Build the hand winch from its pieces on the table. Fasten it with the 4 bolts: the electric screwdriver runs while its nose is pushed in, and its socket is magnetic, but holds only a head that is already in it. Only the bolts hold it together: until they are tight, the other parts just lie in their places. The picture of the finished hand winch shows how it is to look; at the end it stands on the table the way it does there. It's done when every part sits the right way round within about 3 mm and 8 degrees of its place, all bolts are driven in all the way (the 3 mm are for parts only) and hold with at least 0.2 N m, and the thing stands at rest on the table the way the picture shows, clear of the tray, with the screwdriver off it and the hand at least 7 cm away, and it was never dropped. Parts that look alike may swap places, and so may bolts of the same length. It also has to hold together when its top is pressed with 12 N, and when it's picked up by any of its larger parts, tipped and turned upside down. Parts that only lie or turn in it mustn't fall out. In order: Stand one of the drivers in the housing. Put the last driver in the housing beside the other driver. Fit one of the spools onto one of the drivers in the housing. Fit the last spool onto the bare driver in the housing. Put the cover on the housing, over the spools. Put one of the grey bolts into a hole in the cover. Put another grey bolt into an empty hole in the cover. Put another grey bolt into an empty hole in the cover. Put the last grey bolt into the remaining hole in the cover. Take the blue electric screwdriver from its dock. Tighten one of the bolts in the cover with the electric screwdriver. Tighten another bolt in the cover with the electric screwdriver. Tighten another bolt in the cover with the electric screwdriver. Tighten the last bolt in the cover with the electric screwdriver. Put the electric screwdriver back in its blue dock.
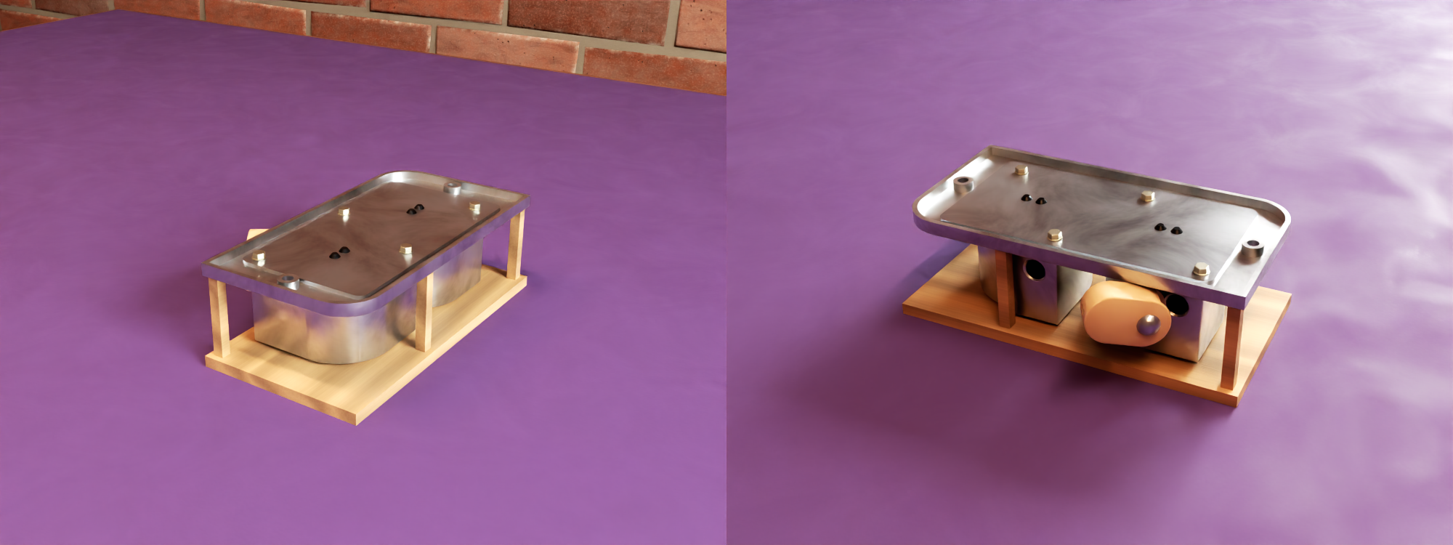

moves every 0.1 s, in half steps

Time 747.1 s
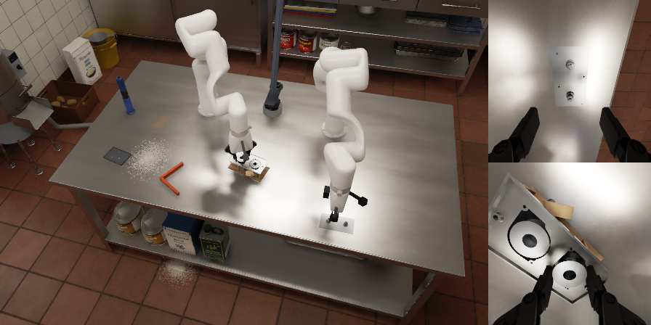C549 R484829545501600500403501476048e448707623 L577824465499600499474499403084e580717561

hold
hold
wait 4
R500502500502500499515
R500502500502500499506
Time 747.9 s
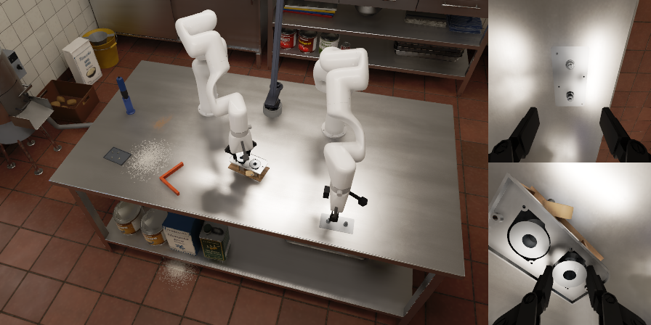C549 R484829545501600501403501477049e448707623 L577824465499600499474499403084e580717561

hold
hold
hold
hold
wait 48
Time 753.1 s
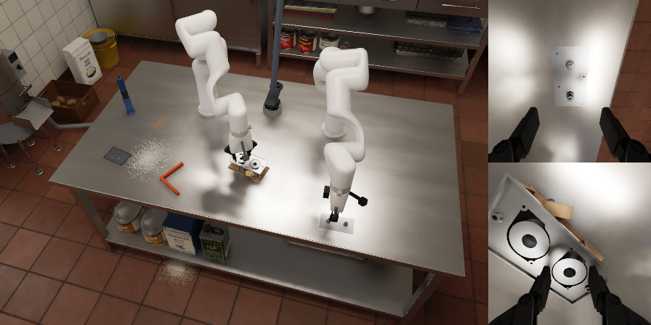C549 R484829545501600501403501477055e448708623 L577824465499600499474499403084e580717561

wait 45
L496510502500500500503
L490528503502500499503
R500500500 L487546505502500499503
L486550503500500500495
